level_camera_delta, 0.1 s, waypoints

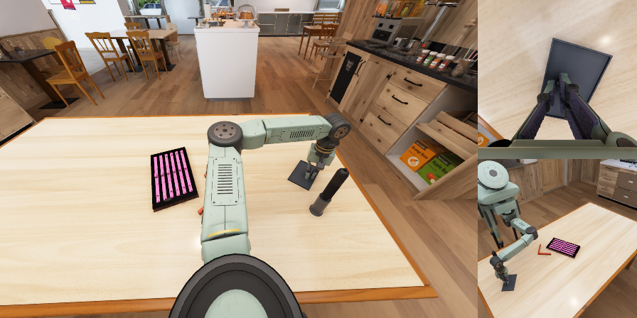R 310 537 441, 0 100 0, -93 0 38, 6. Base. Head -2 45. Camera 558, 0 71 71, 100 0 0

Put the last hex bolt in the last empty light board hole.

R499494499500499500499 B500500500 E499500
